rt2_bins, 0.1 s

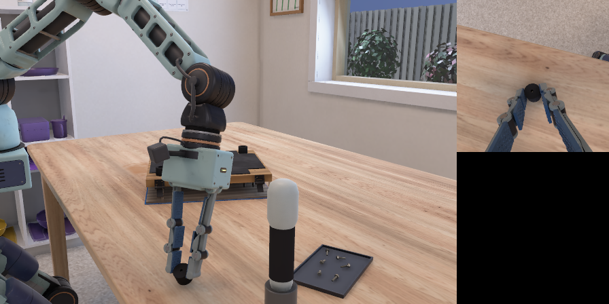R 267 -544 40, -25 -15 -96, -50 87 0, 26. Base. Camera 5 -1142 375, 48 84 -24, 87 -50 -1

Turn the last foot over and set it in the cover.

0 127 127 128 135 116 128 255 128 128 128
